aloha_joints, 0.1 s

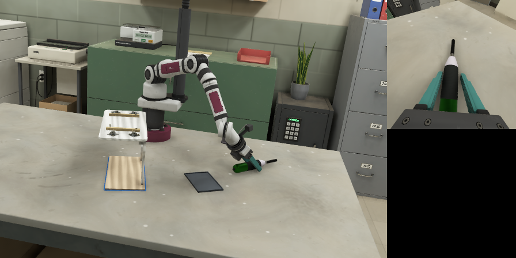R joints -48 65 77 43 64 32, 202 478 15, -50 50 -71, 71 71 0, 45. Camera 1778 473 669, -94 -15 -32, -19 98 9
[-0.835, 1.135, 1.341, 0.746, 1.115, 0.556, 0.56]

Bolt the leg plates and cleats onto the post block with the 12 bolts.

[-0.836, 1.132, 1.344, 0.746, 1.115, 0.557, 0.56]
